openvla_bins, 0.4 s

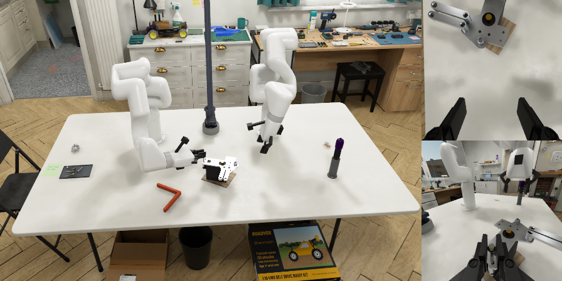R -51 64 1680, 89 -15 42, 43 52 -73, 13. L 241 20 1671, -28 80 54, -6 -57 82, 80. Camera 1938, -2 -82 -58

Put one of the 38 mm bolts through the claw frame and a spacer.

128 129 128 128 128 128 0 128 128 128 128 128 128 228
